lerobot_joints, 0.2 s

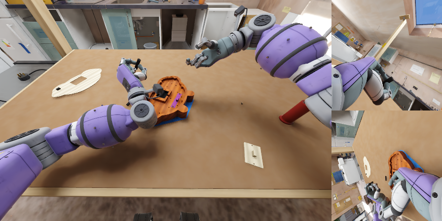R joints 112 38 -62 62 134 -84 74, 599 -84 974, -43 89 14, 38 31 -87, 31, tips 16 15 107, 16 79 108, 7 43 74, -10 40 66. L joints 86 32 -73 115 -47 -96 147, 617 106 931, 98 -20 -6, -21 -87 -44, 1, tips 17 -34 106, 19 -56 108, 6 -44 65, -10 -42 58. Torso joints 268. Base. Head 0 50. Camera 204 0 1145, 64 0 -77, 0 -100 0
{"right_j1.pos": 111.9, "right_j2.pos": 37.7, "right_j3.pos": -61.5, "right_j4.pos": 61.5, "right_j5.pos": 133.8, "right_j6.pos": -83.8, "right_j7.pos": 73.9, "right_grip.pos": 33, "right_thumb_x.pos": 16.1, "right_thumb_y.pos": 15.0, "right_thumb_z.pos": 107.2, "right_index_x.pos": 16.0, "right_index_y.pos": 78.9, "right_index_z.pos": 107.8, "right_middle_x.pos": 6.7, "right_middle_y.pos": 43.5, "right_middle_z.pos": 73.7, "right_ring_x.pos": -9.8, "right_ring_y.pos": 40.1, "right_ring_z.pos": 66.0, "left_j1.pos": 85.7, "left_j2.pos": 32.0, "left_j3.pos": -73.2, "left_j4.pos": 115.4, "left_j5.pos": -46.8, "left_j6.pos": -95.8, "left_j7.pos": 147.0, "left_grip.pos": 1, "left_thumb_x.pos": 17.4, "left_thumb_y.pos": -34.1, "left_thumb_z.pos": 106.3, "left_index_x.pos": 18.5, "left_index_y.pos": -56.4, "left_index_z.pos": 107.6, "left_middle_x.pos": 6.3, "left_middle_y.pos": -44.3, "left_middle_z.pos": 64.6, "left_ring_x.pos": -9.8, "left_ring_y.pos": -41.9, "left_ring_z.pos": 57.7, "t1.pos": 268.0, "forward.pos": 0.0, "left.pos": 0.0, "turn_left.pos": 0.0, "pan.pos": 0.0, "tilt.pos": 49.9}

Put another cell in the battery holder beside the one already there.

{"right_j1.pos": 111.3, "right_j2.pos": 38.1, "right_j3.pos": -61.4, "right_j4.pos": 66.2, "right_j5.pos": 133.4, "right_j6.pos": -80.8, "right_j7.pos": 76.6, "right_grip.pos": 32, "right_thumb_x.pos": 15.5, "right_thumb_y.pos": 14.4, "right_thumb_z.pos": 106.3, "right_index_x.pos": 16.0, "right_index_y.pos": 79.1, "right_index_z.pos": 107.9, "right_middle_x.pos": 6.7, "right_middle_y.pos": 43.6, "right_middle_z.pos": 73.3, "right_ring_x.pos": -9.8, "right_ring_y.pos": 40.0, "right_ring_z.pos": 65.5, "left_j1.pos": 84.3, "left_j2.pos": 28.1, "left_j3.pos": -73.3, "left_j4.pos": 115.9, "left_j5.pos": -53.4, "left_j6.pos": -93.6, "left_j7.pos": 149.0, "left_grip.pos": 0, "left_thumb_x.pos": 18.4, "left_thumb_y.pos": -37.4, "left_thumb_z.pos": 104.2, "left_index_x.pos": 19.5, "left_index_y.pos": -53.4, "left_index_z.pos": 106.3, "left_middle_x.pos": 6.3, "left_middle_y.pos": -44.4, "left_middle_z.pos": 64.6, "left_ring_x.pos": -9.8, "left_ring_y.pos": -42.0, "left_ring_z.pos": 57.6, "t1.pos": 267.4, "forward.pos": 0.0, "left.pos": 0.0, "turn_left.pos": 0.0, "pan.pos": 0.0, "tilt.pos": 49.9}
